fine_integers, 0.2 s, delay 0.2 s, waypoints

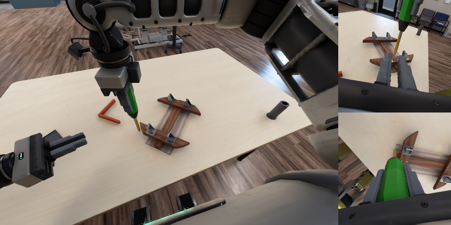R 376 26 276, 0 1 -100, 97 -26 0, 33. L 333 180 210, 36 -92 -15, -93 -37 0, 12. Base. Head -15 50. Camera 115 -20 520, 62 -17 -77, -26 -97 0
37613,2557,27617,-24891,-19088,-68,3343,33300,17994,20985,16096,-10963,13857,1203,0,0,0,-2624,8739

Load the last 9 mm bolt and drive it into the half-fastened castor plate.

38626,-610,26317,-24907,-19107,-30,2341,33720,18697,25404,16877,-11575,13102,1203,15,-4,-7,-2620,8738
